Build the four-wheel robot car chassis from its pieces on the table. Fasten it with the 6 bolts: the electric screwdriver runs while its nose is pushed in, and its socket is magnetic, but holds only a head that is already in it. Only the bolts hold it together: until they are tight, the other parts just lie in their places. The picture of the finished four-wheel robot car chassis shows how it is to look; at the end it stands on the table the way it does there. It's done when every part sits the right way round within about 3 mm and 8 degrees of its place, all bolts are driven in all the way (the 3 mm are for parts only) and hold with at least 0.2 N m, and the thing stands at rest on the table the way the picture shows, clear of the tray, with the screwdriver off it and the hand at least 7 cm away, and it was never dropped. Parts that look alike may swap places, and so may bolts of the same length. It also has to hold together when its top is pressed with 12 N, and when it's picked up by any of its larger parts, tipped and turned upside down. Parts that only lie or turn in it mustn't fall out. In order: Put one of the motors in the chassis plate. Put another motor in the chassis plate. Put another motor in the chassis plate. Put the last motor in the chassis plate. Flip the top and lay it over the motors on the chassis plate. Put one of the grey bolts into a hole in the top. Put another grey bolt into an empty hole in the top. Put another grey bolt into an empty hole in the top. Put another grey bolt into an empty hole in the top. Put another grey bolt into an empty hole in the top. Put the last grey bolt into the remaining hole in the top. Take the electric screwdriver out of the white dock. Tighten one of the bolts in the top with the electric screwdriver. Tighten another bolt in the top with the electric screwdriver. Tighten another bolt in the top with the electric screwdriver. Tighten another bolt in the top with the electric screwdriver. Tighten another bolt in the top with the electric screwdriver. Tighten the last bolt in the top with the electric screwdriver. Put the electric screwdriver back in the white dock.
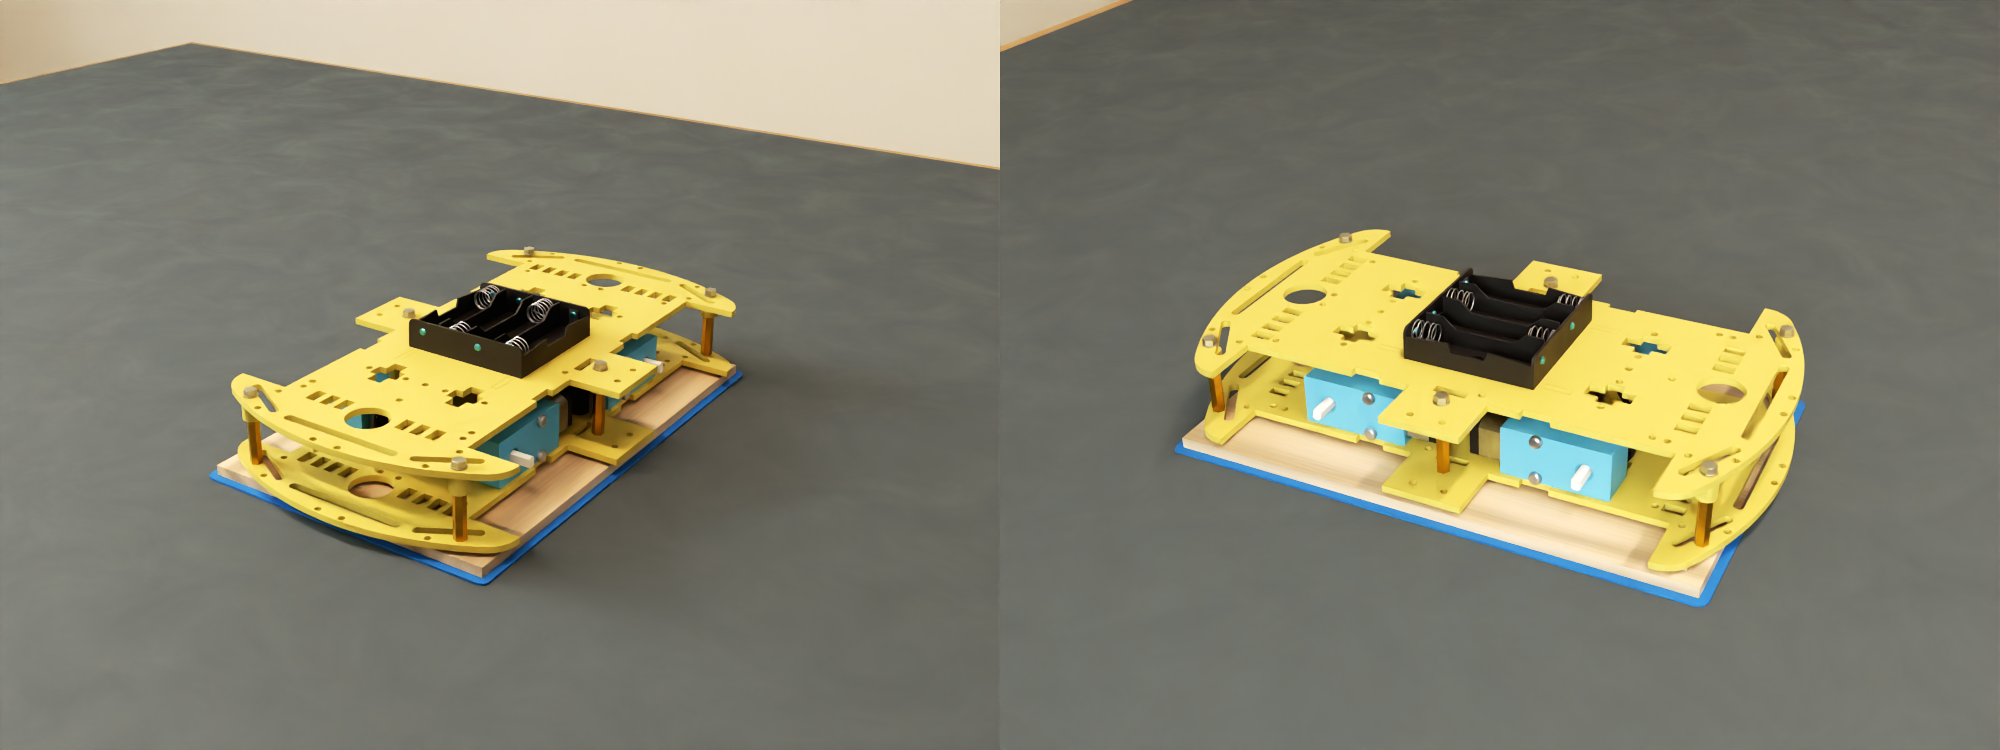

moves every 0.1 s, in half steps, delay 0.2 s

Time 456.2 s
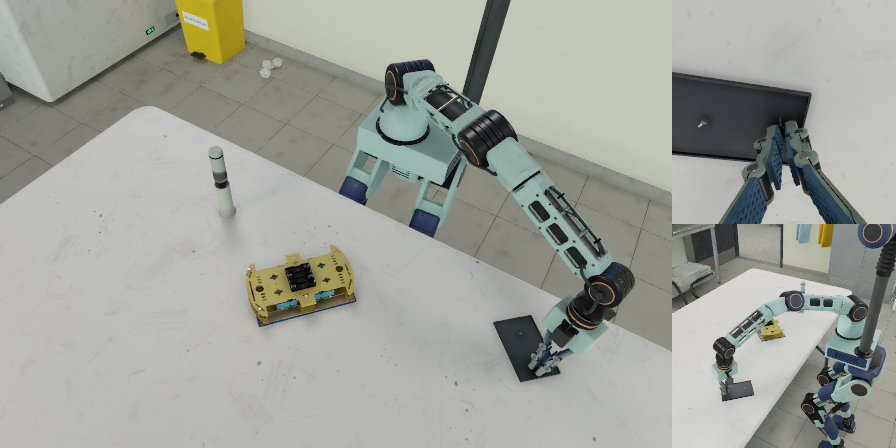C551 R619763366486598489559499420006e580670442

R494470503501504503500
R480466512503508504500
R466472521505510507500
R446478533508516511500
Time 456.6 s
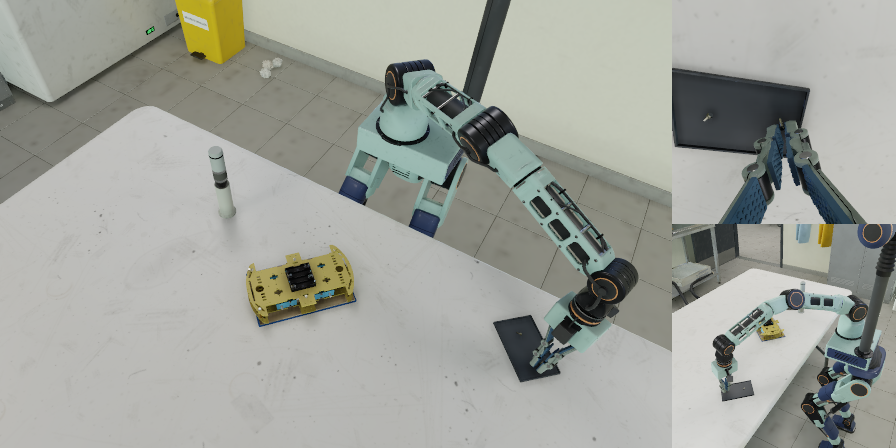C551 R618758366485598489558500418006e579666443

R435486542508522515500
R422490549507526517500e473464508
R420492553509526518500
R416494553509526521500
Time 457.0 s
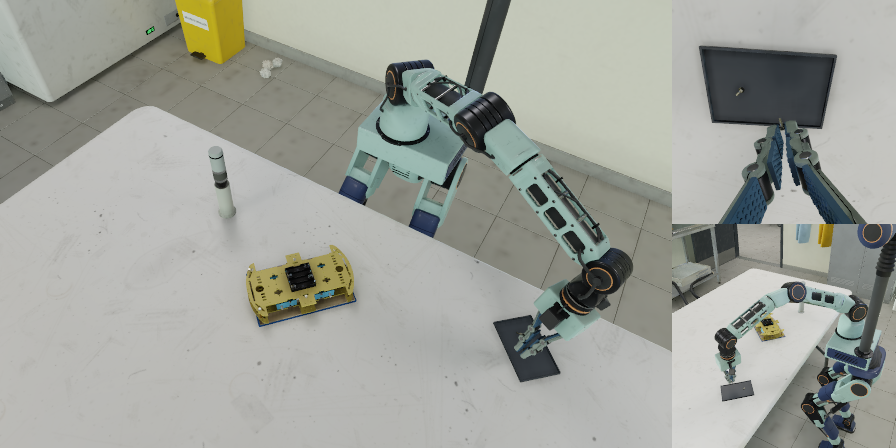C551 R606753374475597496546508412006e574657445

R417494551507526522500
R414494552506528523500
R416492553506526523500
R418494552506526523500
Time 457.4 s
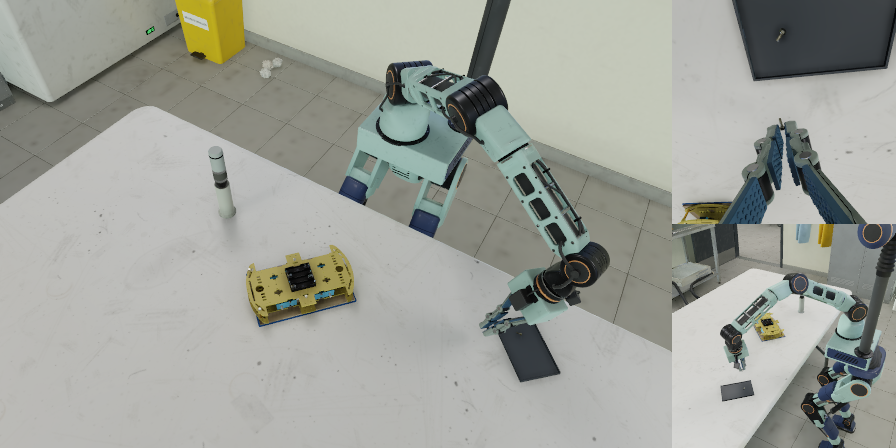C551 R588752386461592507526518405006e570651447

R416494553504526522500
R416494553503524524500
R417494554503524524500
R417494554502524526500
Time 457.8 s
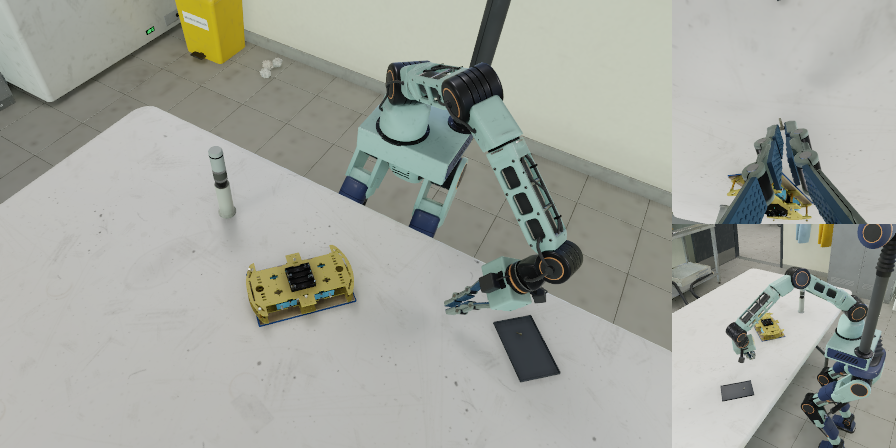C551 R569751397449584518503523403006e567646450

R415494554500522525500
R416494553499522527500
R416494553499522527500
R416494553499520527500
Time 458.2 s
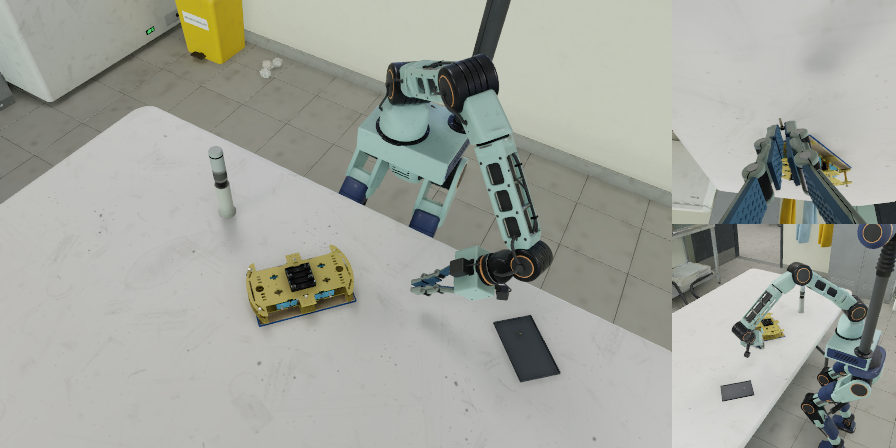C551 R551750409438573528482522404006e565643451

R416494553498520529500
R418494552498518529500
R420494553498516529500e487504495
R420494553496516529500
